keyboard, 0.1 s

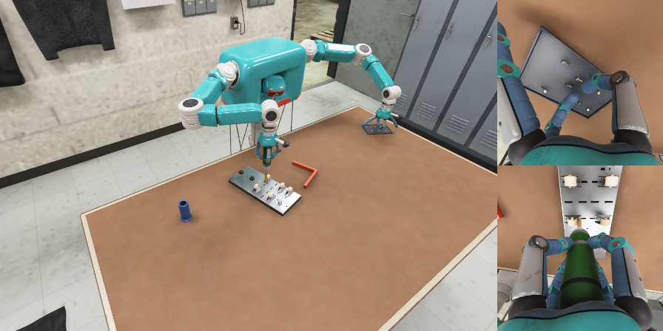R 75 725 912, -1 100 -1, -100 -2 -6, 27, tips 0 -21 121, 22 0 122, 0 19 123, -19 0 122. L 750 869 1365, 0 100 0, -5 0 -100, 10, tips 0 12 111, 96 0 108, 0 -11 111, -96 0 109. Base. Camera 895, 0 65 76, 100 0 0

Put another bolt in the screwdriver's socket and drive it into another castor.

R> f2 x15 L> x1
